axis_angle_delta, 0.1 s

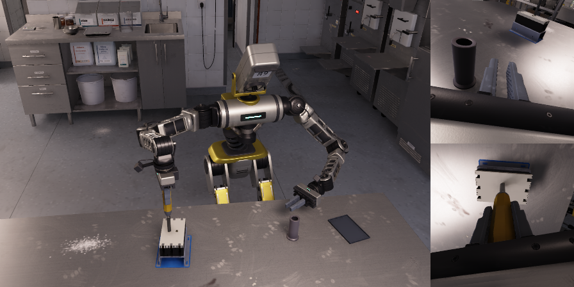R 486 -450 1009, 1 0 -100, -100 -4 -1, 28. L 457 45 848, 36 -92 -14, -93 -36 0, 15. Base. Camera 1625 -582 1864, -84 23 -49, 26 97 0

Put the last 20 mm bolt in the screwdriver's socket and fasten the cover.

right position: -0.1 -0.2 -0.6; rotation: -0.43 0.89 -0.12 0.8; gripper: 0.0
left position: 0.0 -0.1 0.0
base: 0.0 0.0 0.0
